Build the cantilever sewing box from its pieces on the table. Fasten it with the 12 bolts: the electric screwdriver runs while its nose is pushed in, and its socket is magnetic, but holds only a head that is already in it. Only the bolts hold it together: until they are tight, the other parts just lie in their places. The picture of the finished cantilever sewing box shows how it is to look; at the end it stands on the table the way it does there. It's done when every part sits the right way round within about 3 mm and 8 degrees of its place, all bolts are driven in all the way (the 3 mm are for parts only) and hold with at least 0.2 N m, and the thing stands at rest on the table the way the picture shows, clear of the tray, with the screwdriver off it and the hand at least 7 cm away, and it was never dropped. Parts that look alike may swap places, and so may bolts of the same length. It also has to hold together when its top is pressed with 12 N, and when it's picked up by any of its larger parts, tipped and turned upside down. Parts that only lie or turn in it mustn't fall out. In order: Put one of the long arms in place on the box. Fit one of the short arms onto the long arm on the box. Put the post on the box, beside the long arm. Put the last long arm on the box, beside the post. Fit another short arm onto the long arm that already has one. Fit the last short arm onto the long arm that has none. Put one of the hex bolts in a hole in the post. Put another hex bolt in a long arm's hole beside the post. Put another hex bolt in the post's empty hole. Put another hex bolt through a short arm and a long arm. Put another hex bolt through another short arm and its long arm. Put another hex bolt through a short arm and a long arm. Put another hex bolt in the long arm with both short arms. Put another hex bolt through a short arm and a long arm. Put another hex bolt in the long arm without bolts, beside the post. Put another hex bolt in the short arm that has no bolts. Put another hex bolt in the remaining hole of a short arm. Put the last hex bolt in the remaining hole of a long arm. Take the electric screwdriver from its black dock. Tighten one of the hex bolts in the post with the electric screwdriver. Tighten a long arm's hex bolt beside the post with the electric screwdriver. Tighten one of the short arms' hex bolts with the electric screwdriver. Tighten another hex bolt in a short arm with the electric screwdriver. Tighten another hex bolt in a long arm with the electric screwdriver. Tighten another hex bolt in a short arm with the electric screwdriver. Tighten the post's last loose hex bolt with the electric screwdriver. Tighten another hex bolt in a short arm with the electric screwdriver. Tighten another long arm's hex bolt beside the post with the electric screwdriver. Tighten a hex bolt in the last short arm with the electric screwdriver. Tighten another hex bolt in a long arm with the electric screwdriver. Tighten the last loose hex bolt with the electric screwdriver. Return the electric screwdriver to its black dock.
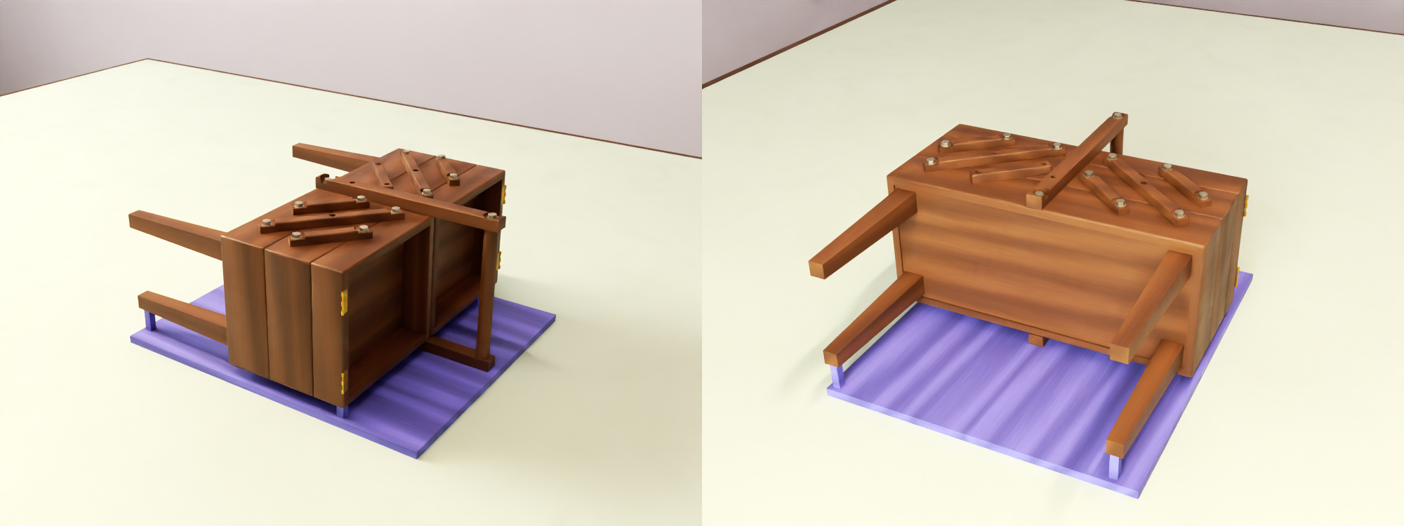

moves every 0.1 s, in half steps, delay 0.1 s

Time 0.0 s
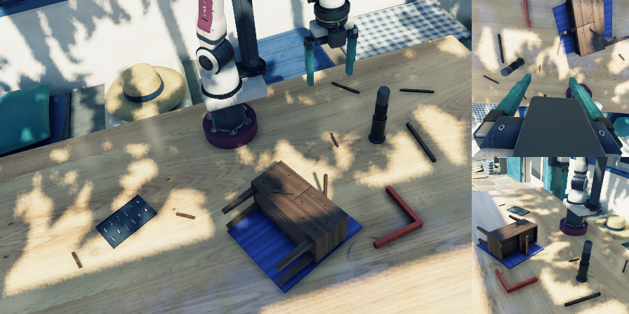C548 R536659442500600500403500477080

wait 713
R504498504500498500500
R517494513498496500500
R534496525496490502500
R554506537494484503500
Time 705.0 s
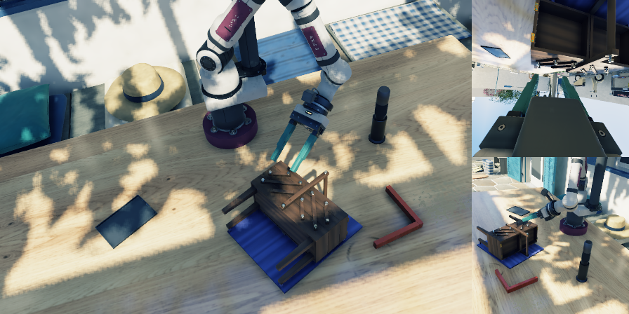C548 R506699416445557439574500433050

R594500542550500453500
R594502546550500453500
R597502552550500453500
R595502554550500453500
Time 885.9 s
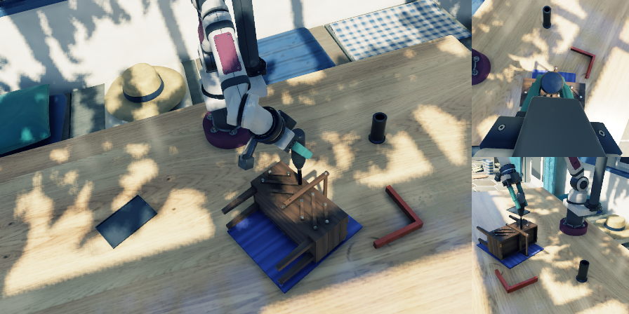C548 R515681409542584533561501421032

hold
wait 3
R500506498
hold
hold
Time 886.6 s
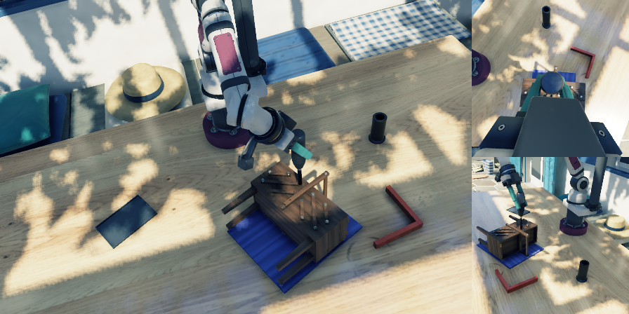C548 R515681409542584534561501421032

R500506500
hold
hold
hold
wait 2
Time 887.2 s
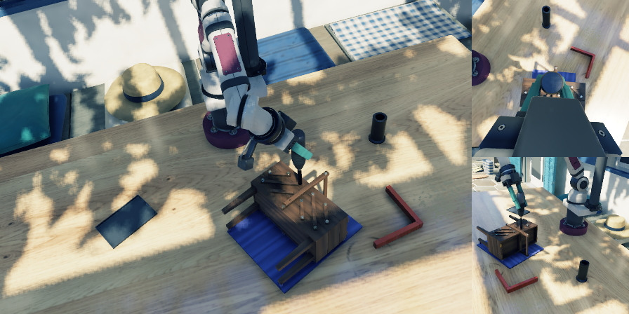C548 R515682409542584533561501421032

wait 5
R500504500498498500500
R498500500498494500500
R498496500498494500500
R500494500
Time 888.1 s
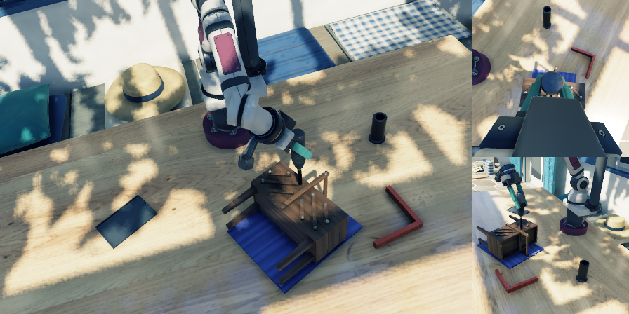C548 R515681409542584534563501422032

R500492500
R500490500
R500490500
R500494500
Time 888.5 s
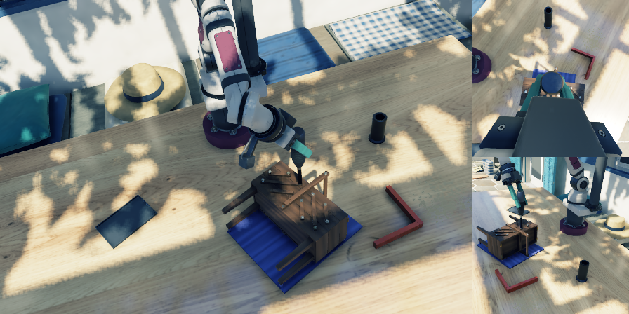C548 R515680409541585534563500423032

hold
hold
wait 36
R494494505
R485484515
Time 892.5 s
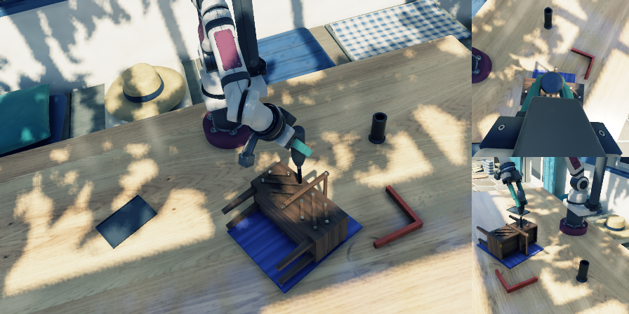C548 R515679410541585534563500423032

R476482528
R471488537
R475496534
R484504522502498502500
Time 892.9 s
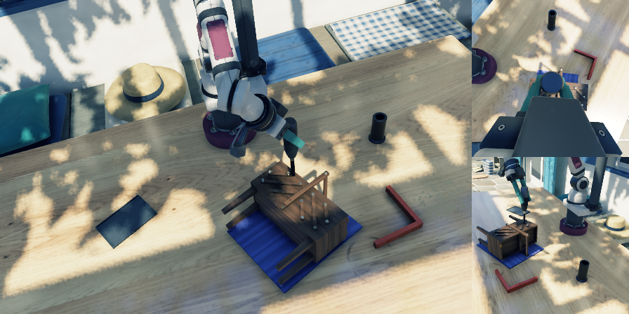C548 R510677415542585533563500422032

R493506509
R498504502
hold
hold
